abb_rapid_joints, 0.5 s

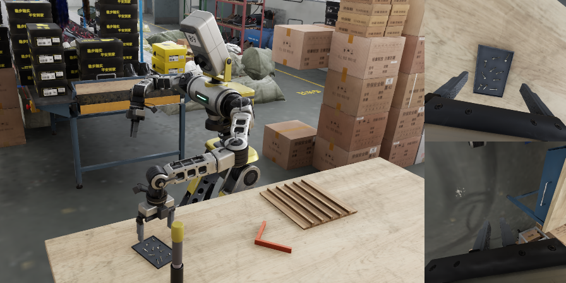R joints 43 74 -45 137 76 -75 59, 353 -218 162, 28 27 -92, -2 96 28, 21. L joints 73 54 -79 62 85 -82 -71, 523 423 80, 1 -5 -100, -98 -21 0, 110. Torso joints 386. Base. Camera 977 1461 897, -49 -78 -39, -85 52 5
T_ROB_R: MoveAbsJ [42.8,74.2,-45.3,137.1,75.8,-75.1,59.2], vmax, fine, tool0;
T_ROB_R: g_MoveTo 20.6;
T_ROB_L: MoveAbsJ [73.0,53.7,-79.0,61.6,85.1,-81.7,-70.9], vmax, fine, tool0;
T_ROB_L: g_MoveTo 109.7;
Set_torso [386.1];
Set_base [0.0,0.0,0.0];

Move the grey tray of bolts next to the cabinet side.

T_ROB_R: MoveAbsJ [42.8,74.2,-45.3,137.0,75.9,-75.0,59.1], vmax, fine, tool0;
T_ROB_L: MoveAbsJ [71.3,49.3,-79.9,54.0,82.7,-79.5,-71.8], vmax, fine, tool0;
